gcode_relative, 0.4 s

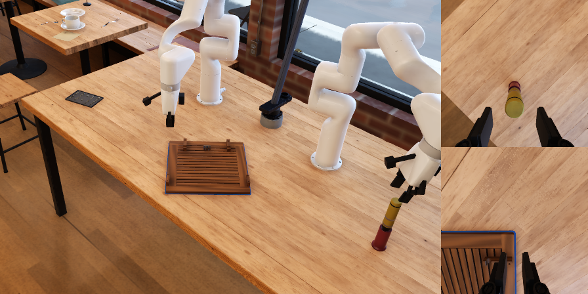R 432 -199 113, 3 1 -100, -71 -70 -3, 21. L 316 699 255, 18 -18 -97, -70 -72 0, 58. Camera 1456 942 1137, -61 -52 -60, -68 73 6

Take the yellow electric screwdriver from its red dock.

T1 G91 G1 X7.6 Y-94.9 Z1.1 A0.7 B0.1 C-21.6 S20.5
